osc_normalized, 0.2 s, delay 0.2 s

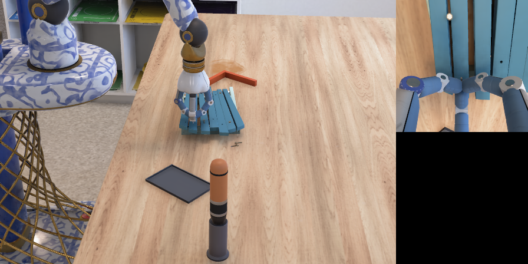R 478 -133 51, -1 0 -100, 88 -48 -1, 0, tips 0 -8 132, 7 4 133, -7 4 133. Base. Camera 615 -1759 903, -7 87 -48, 100 8 0

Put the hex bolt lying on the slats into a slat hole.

[0.000, 0.000, -0.015, 0.000, 0.000, 0.000, 1.00, 0.000, 0.000, 0.000, 0.000, 0.000, 0.000, 0.000, 0.000, 0.000, 0.000, 0.000, 0.000]
